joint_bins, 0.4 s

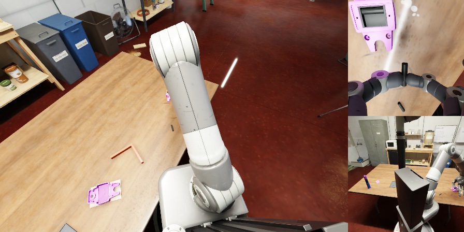R joints -22 38 -29 98 5 61 80, 615 -9 87, -5 -2 -100, -40 -92 4, 3, tips 0 -16 158, 30 106 171, 0 9 159, -30 105 171. Torso joints 681. Base. Camera 10 143 779, 56 -11 -82, -19 -98 0

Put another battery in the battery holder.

120 148 109 102 145 153 203 1 128 128 128 128 128 128 128 128 128 128 128 128 128 128 128 128
